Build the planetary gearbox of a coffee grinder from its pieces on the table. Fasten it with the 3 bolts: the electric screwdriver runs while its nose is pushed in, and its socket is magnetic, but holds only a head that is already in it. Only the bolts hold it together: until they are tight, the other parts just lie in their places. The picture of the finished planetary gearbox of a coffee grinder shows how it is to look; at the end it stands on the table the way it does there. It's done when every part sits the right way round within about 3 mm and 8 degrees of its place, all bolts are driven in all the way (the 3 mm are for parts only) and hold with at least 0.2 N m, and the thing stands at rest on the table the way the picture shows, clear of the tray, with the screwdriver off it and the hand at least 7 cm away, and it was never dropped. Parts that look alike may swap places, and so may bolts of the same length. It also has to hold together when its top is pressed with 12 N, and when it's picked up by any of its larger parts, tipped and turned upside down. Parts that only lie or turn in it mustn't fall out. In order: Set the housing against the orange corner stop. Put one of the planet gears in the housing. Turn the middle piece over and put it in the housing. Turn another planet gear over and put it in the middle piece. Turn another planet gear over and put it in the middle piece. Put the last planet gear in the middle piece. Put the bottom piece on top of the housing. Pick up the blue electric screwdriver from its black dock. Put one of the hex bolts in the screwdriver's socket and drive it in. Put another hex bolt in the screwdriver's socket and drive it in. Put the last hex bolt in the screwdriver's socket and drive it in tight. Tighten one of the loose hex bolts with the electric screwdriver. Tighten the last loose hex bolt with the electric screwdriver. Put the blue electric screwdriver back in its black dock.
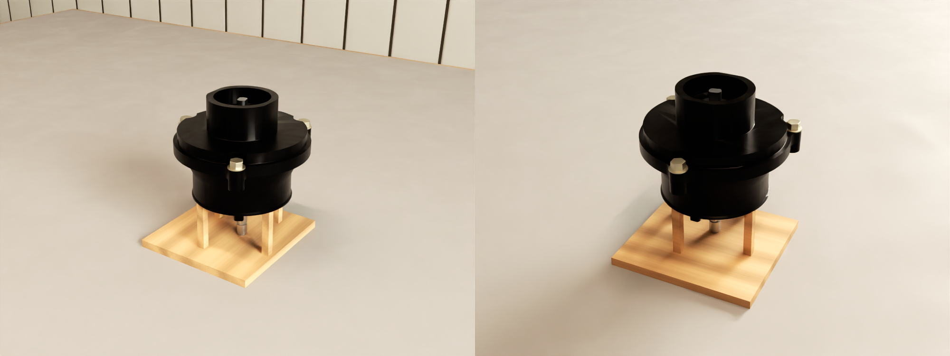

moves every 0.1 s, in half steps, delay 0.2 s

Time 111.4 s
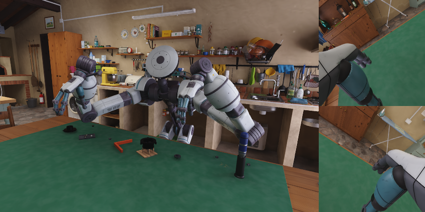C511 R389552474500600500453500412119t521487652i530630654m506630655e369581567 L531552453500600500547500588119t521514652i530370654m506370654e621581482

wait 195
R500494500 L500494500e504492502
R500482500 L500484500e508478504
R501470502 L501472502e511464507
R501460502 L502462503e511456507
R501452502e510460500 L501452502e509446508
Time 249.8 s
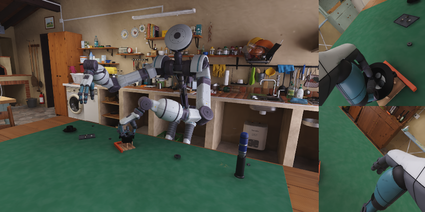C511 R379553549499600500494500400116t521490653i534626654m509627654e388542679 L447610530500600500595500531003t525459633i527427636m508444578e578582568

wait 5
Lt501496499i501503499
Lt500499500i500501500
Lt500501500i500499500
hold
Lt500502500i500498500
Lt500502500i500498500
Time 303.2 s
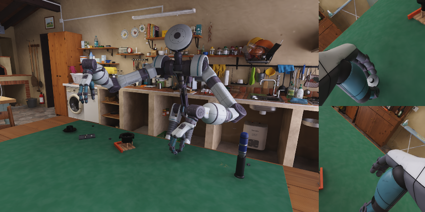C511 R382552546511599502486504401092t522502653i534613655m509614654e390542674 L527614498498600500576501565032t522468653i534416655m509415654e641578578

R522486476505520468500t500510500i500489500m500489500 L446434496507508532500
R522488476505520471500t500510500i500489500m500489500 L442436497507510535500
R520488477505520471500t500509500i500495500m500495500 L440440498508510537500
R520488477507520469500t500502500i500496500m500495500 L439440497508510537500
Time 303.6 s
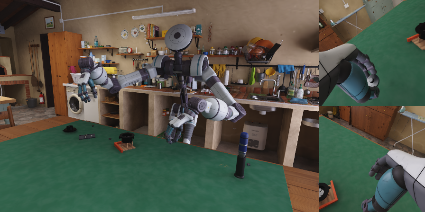C511 R388548541535594503474513404065t522515653i534600655m509601654e392542667 L519599498481598505577512562032t522468653i534416655m509415654e639577576

R522488476505520468500t500502500 L439442497509510538500
R523490474505520468500m500498500 L438440498508510539500
R523490477505520468500t500511498i499494499m500495498 L439442497507510538500
R526490478505520468500t501520496i499490498m500491497 L440442498507510535500
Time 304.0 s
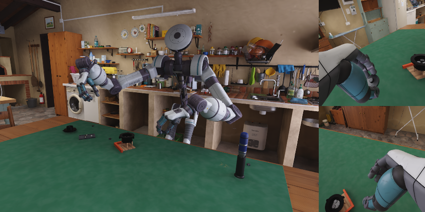C511 R393545536556583499464524410052t522521653i534593655m509593654e395543661 L504585498457589513577529557032t522468653i534416655m509415654e631580575

R523490477505520468500m500491498 L442444497509510534500m500505498
R523490477505520468500t500493501i501505501m500504502 L440446498508510537500
R524490479505522468500t499486503 L439444497508510537500
R526490478505522468500m500507502 L436442496508508537500
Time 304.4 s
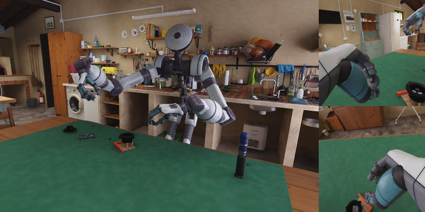C511 R399542530573568493458537417027t522538650i533584653m509585652e398546656 L491572498437574522571545554032t522468653i534416655m509415654e619584574

R526490478505520468500 L435442497508508537500
R526490478505520468500 L435444497508510537500
R526488478505520468500 L434442496507510538500
R527490479505520468500e513520497 L434442496508510537500
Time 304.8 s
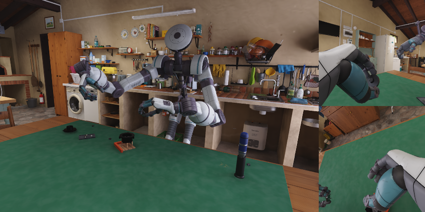C511 R404540526584552484456548424047t521525653i534592655m509592655e401550654 L479561497423556530562558552032t522468653i534416655m509416654e602588574

R527492479505520468500 L432442497508510537500
R527490479505520468500 L435446497507510535500e416488497
R525492480507520469500 L439450499509508534500e425484495
R527492479507520469500 L445452497507508532500
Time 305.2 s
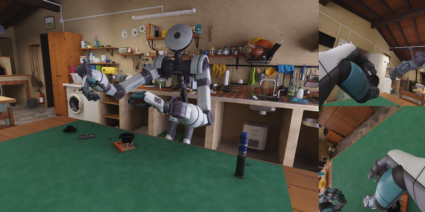C511 R410537520591532472458562433048t521524653i534592655m509592655e405555653 L464547497414532539549570552032t522468653i534416655m509416654e580589575

R533488477504520469500 L448456498506506528500
R542494473505516474500 L457470500506504521500
R551494468502512480500 L474482502503504513500
R566494464501508489500 L490490500501502507500m500504499
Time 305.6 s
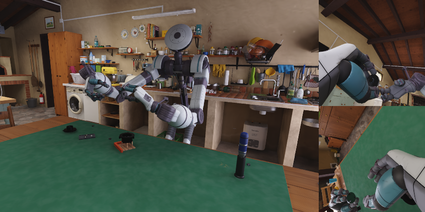C511 R417533514590509458466574443048t521524653i534592655m509592655e409561651 L450534497412506547533578553032t522468653i534416655m509416654e563585574

R569498464502504493500
R553498474500502497500
R532500483
R514502495
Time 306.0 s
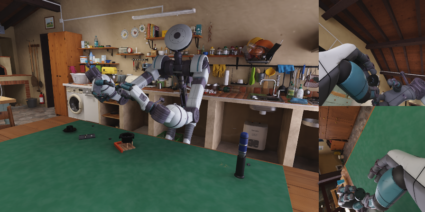C511 R429532507588501453470579446048t521524653i534592655m509592655e415564647 L447532497412499548529579554032t522468653i534416655m509416654e557583575

R504500499
hold
R500500500
hold
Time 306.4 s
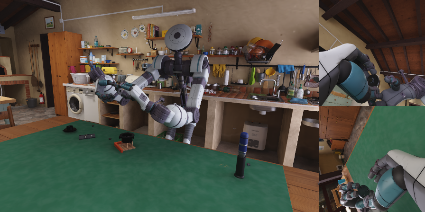C511 R434532505588501452470579446048t521524653i534592655m509592655e417565645 L447532497412500548529579554032t522468653i534416655m509416654e557583575

hold
hold
hold
hold
R502500499
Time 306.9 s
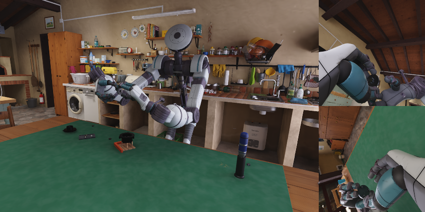C511 R434532505588501452470579446048t521524653i534592655m509592655e417565645 L447532497412500548529579554032t522468653i534416655m509416654e557583575

R506500495
R512498493 Lt500490498
R520498490
R526498488
R531498484
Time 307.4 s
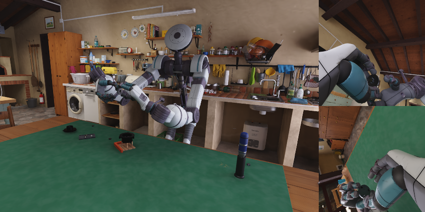C511 R435532504588501452470579446048t521524653i534592655m509592655e417565644 L447532497412500548529579554032t522468653i534416655m509416654e557583575

R531498484 Lt501490498
R523498487
R514498492
R506498495
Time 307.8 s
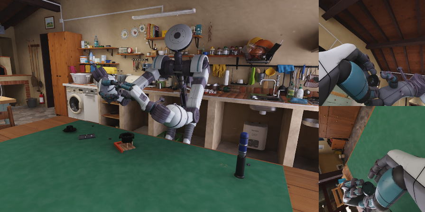C511 R441532501588501452470579446048t521524653i534592655m509592655e420565642 L447532497412500548529579554032t521468653i534416655m509415654e557583575

R503500498
R502500499
hold
Lt502490498
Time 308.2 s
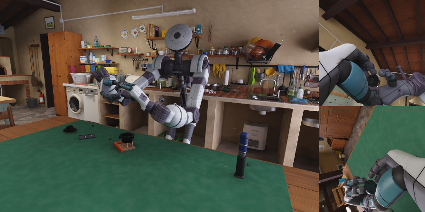C511 R443531499588501452470579446048t521524653i534592655m509592655e420565640 L447532497412500548529579554032t521468653i534416655m509416654e557583575

hold
hold
hold
hold
hold
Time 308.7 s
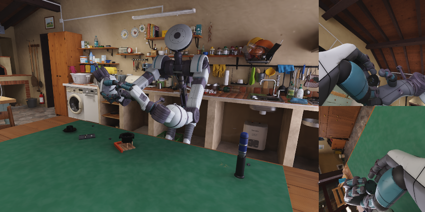C511 R443531499588501452470579446048t521524653i534592655m509592655e420565640 L447532497412500548529579554032t522468653i534416655m509416654e557583575

hold
Rt500505500i500497500m500497500
Rt500508500i500493500m500493500
R501502502t500511500i500490500m500490500
Rt500505500i500495500m500495500 Lt501490498
Rt500499500m500495500
Rt500504499i499498499m500499499
R500500500t500509498i499496499m500497499
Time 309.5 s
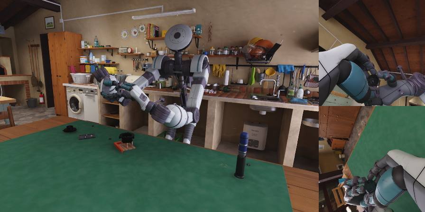C511 R443532499588501452470579446035t522529654i534585655m509584655e421566641 L447532497412500548529579554032t522469653i534416655m509416654e557583575

Rt501514497i499494499m500496498
hold
Ri499493498m500495498
hold
hold
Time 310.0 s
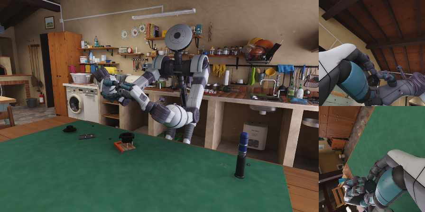C511 R443531499588501452470579446032t521532653i534585655m509584654e421566641 L447532497412500548529579554032t522469653i534416655m509416654e557583575

Ri499494499
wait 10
Lt501491499
Lt500496499i499502499m500502499
Lt500500499i500499500m500499500
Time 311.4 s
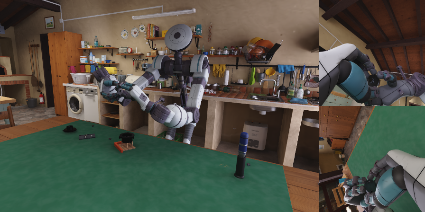C511 R443531499588501452470579446032t521531653i534585655m509583654e421566641 L447532497412500548529579554032t522469653i534416655m509416654e557583575

Lt500500499
Lt500501500i500499500m500499500
Li500499500m500499500
Lt500501500i500498500m500498500
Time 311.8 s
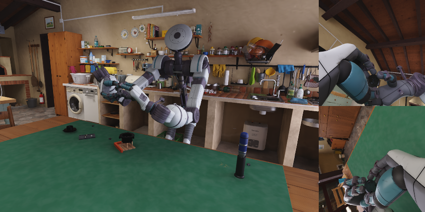C511 R443532499588501452470579446032t521531653i534585655m509583654e421566641 L447532497412500548529579554035t521470653i534415655m509415654e557583575

Lt500505500i500493500m500494500
hold
hold
hold
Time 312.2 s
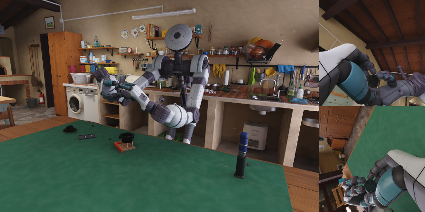C511 R443532499588501452470579446032t521532653i534585655m509583654e421566641 L447531497412500548529579554039t521472653i534412655m509412654e557583575

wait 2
L504500499
L514500495
L526500488
L538502481
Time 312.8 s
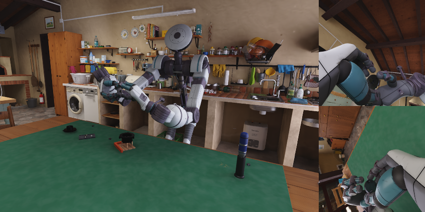C511 R443532500588501452470579446032t521532653i534585655m509583654e421566641 L447532497412500548529579554047t521476653i534408655m509408654e557583575

L550502474
L557502469e537496482
L543500477
L520500490
